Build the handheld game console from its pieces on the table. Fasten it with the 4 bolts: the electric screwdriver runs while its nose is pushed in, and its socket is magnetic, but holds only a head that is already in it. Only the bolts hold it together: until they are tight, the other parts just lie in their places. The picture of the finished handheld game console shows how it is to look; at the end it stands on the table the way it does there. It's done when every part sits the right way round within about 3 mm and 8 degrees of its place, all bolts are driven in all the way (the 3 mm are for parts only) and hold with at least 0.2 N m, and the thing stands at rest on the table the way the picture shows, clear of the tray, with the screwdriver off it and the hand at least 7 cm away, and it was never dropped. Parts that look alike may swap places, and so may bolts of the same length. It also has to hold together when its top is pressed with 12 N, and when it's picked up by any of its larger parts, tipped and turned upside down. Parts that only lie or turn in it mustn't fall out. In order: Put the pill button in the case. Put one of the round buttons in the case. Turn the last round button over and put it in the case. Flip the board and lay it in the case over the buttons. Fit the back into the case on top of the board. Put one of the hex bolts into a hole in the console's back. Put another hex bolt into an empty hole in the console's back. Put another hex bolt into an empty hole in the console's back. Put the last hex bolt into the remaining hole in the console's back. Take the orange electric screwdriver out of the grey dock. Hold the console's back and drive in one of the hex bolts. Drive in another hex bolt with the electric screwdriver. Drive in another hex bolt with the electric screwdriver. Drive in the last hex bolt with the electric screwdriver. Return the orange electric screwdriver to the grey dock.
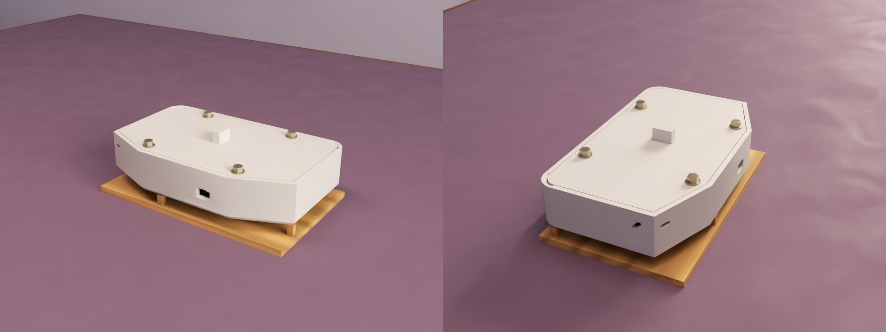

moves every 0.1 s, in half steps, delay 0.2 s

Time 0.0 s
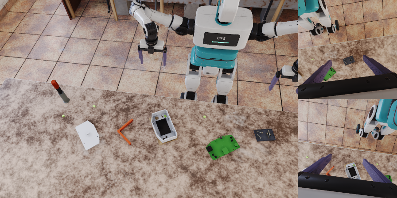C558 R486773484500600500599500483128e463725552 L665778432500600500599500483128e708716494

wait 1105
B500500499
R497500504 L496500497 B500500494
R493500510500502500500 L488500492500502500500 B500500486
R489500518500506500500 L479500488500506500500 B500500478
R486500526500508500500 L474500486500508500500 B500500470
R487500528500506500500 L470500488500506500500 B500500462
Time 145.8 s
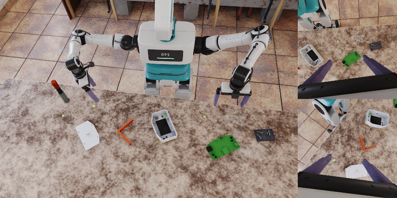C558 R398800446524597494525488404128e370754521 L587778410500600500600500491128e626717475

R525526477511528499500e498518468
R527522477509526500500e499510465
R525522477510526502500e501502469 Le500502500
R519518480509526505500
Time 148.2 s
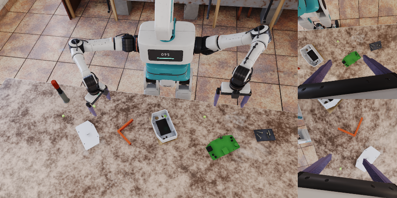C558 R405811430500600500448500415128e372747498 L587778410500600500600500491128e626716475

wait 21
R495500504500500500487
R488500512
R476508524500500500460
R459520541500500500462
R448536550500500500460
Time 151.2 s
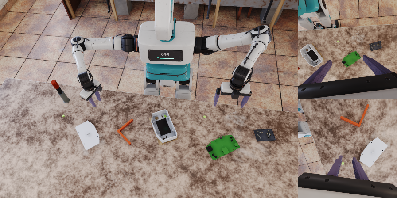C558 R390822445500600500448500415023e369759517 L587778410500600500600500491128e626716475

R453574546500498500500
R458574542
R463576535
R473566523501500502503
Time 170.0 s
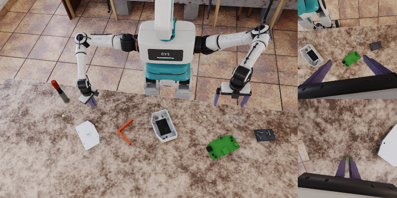C558 R376855458499600500449499414012e371763530 L587778410500600500600500491128e626716475

R500498500
R500490500
R501478497
R508458488
R518444476502502499500
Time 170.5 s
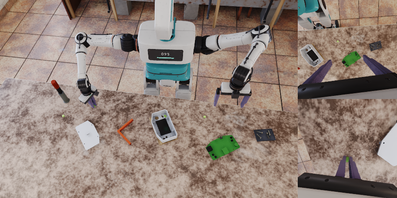C558 R376853458499600499449499414012e371763530 L587778410500600500600500491128e626716475

R532438461502506499500
R545442446500506500500
R555450437500506500500
R562460434500508500500
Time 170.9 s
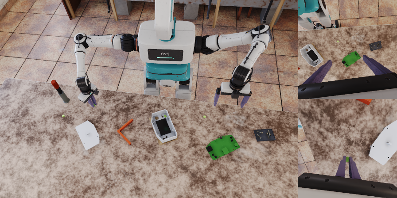C558 R382840449499600500446499416012e370761523 L587778410500600500600500491128e626716475

R568468433500508500500
R574472437500506500500
R579476441499506498500
R583480446499506498500
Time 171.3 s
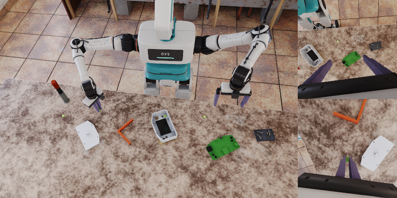C558 R397832435499600501441500419012e370754504 L587778410500600500600500491128e626716475

R585482451499506498500
R590484456499506498500
R593490463500506500500e535476424
R596492469498508501500
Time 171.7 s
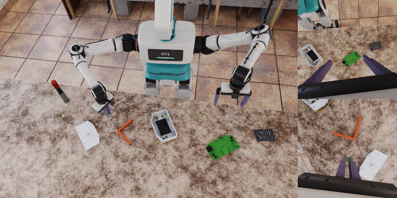C558 R416828424499600500437500422012e375749486 L587778410500600500600500491128e626716475

R596492475497508499500
R598496483499506498500
R600500487501506497500
R601502490499506498500
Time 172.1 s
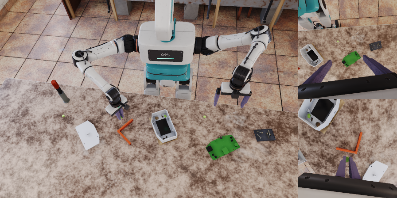C558 R438827418499600500433499426012e385745470 L587778410500600500600500491128e626717475

R601506499500506500500e558488440
R601506508500506500500
R600508515499506498500
R597512523499506498500
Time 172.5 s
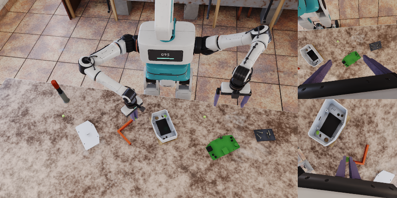C558 R461827418498600500429499429012e398743456 L587778410500600500600500491128e626716475

R594512531499508498500
R592516537499508498500
R591522539500506500500e572500464
R582530539500506500500
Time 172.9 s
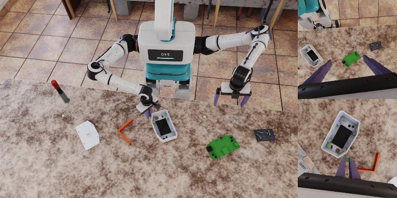C558 R482830424499600500426499433012e413744446 L587778410500600500600500491128e626716475

R565538536499506498500
R545542530501504497500
R525536517
R511526506
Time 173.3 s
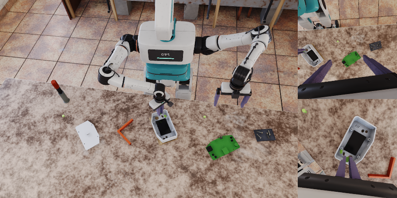C558 R497838432499600500423499436012e426747441 L587778410500600500600500491128e626716475

R504516503
hold
hold
R498500501
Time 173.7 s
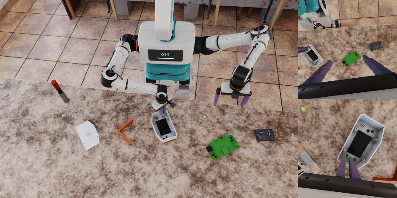C558 R498842433499600500423499436012e428749440 L587778410500600500600500491128e626716475

hold
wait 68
R500502500
R500508500
R502516499
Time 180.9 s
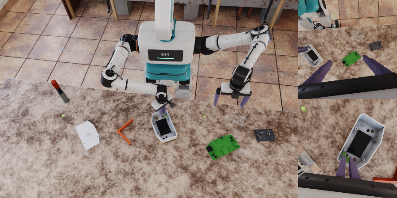C558 R498843433499600500423499436012e428749440 L587778410500600500600500491128e626716475

R501524502
R501528502499500503500
R500522500
R500514500
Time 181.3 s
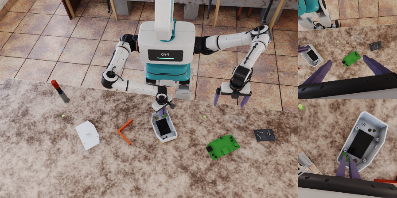C558 R498847433498600500423499436012e429752439 L587778410500600500600500491128e626716475

R498510501
R500508500
R501508502
R501506502
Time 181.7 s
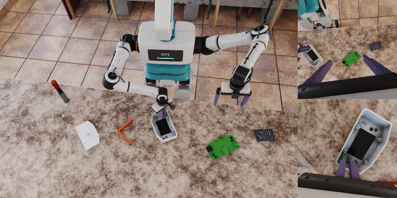C558 R498850433498600500423498436012e430753439 L587778410500600500600500491128e626716475

R500504500
hold
hold
hold
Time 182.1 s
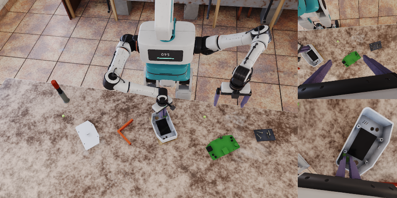C558 R498851433498600500423498436012e430754439 L587778410500600500600500491128e626716475

R500500500
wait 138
L499500498
L499502494496502500500
L501504488492502502500
L504506485489502501500e509502509
L503506479486504502500
L501506473481506502500e512504516
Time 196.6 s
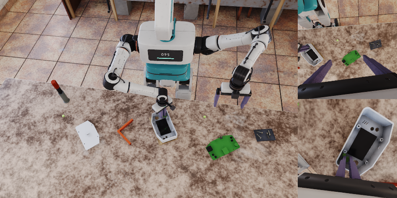C558 R498851433498600500423498436012e430754439 L587779408499600496600501490128e627717476

L499506470477508502500
L497504464473510504500e514508520
L494502459471512505500
L489498457467516504500e515514524
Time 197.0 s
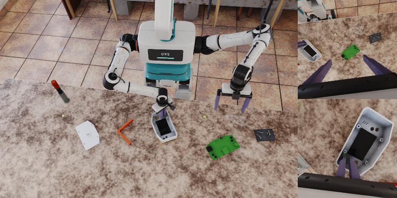C558 R498851433498600500423498436012e430754439 L587780402497598481599500485128e630719480

L482494457464518503500
L473486457460520505500e519522526
L465480457457524507500e520522528
L454472462455528508500e520528528
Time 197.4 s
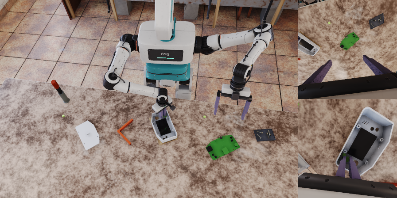C558 R498851433498600500423498436012e430754439 L584779392490590457596498473128e634722485

L444462469453532509500e521534526
L435452475449534508500e523538525
L426440484444536508500e522542523
L424428493441536510500e521548521
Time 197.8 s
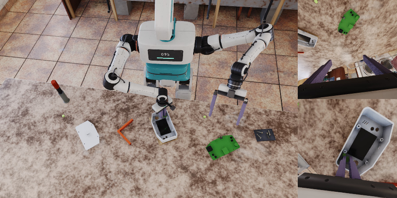C558 R498851433498600500423498436012e430754439 L573772384473569433588490454128e638729491

L426414501437536512500e520556519
L435404508432536510500e519562513
L454404510430532506500e517566508
L475416507432526501500
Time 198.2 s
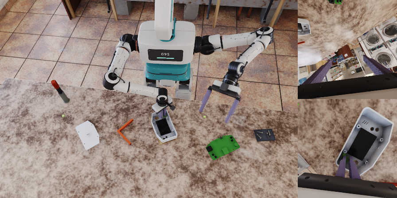C558 R498851433498600500423498436012e430754439 L557755384448531420574470440128e642740494

R500502500 L490438502437520496500
L496458500442516494500
L490476502446516488500
L477496508450518482500
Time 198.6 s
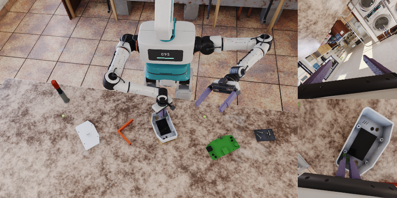C558 R498851433498600500423498436012e430754439 L552738385433492426563440450128e644754493

L459516517452522478500e494550463
L442534527453526475500
L432550538453530471500e487532453
L423570549455534466500
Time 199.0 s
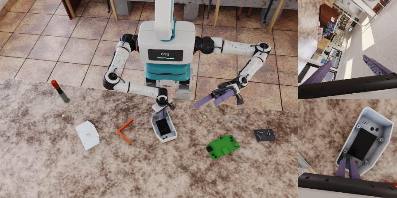C558 R498851433498600500423498436012e430753439 L545739389420477444546416470128e642764485

L414580562452540458500e482516447
L415590573450542455500
L423588580448544454500e477498445
L435588583443546454500
